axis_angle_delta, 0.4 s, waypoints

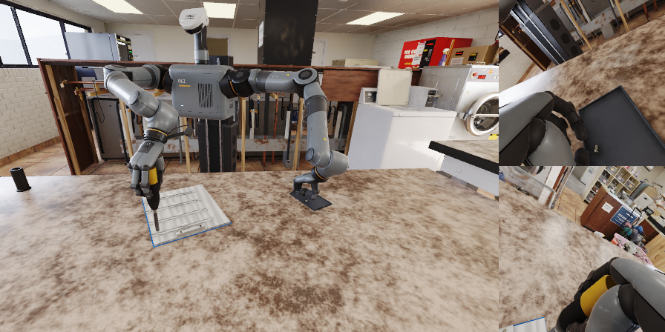R 657 117 926, 4 2 -100, 100 -3 4, 27, tips 17 27 123, 26 71 125, 6 70 124, -14 42 56. L 321 545 783, -3 -1 -100, 58 81 -2, 1, tips 17 -33 108, 25 -59 109, 6 -44 75, -13 -40 66. Base. Camera 1150 526 1245, -90 -23 -38, -26 97 2

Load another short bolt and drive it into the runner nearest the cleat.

right position: 0.1 0.0 -0.6; gripper: 1.1; thumb: 0.5 3.4 -1.4; index: 0.0 -1.7 -0.5; middle: -0.1 -1.6 -0.6; ring: 0.0 0.0 0.0
left position: 0.0 0.0 0.0; thumb: 0.0 0.0 0.0; index: 0.0 0.0 0.0; middle: 0.0 0.0 -0.1; ring: 0.0 0.0 0.0
